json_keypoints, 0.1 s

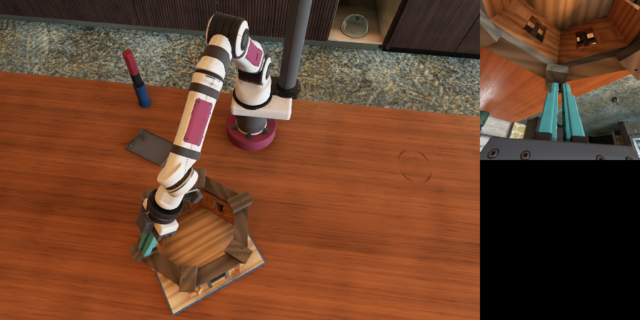R 505 -190 198, 31 -37 -87, 76 64 0, 6. Camera 707 46 936, -53 -6 -85, -12 99 0
{"arm": {"points": [468.3, -145.4, 302.9, 495.5, -198.6, 198.0, 515.4, -181.9, 197.9]}}

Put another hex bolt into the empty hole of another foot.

{"arm": {"points": [467.9, -145.1, 300.0, 497.8, -196.7, 195.3, 513.0, -183.8, 195.2]}}
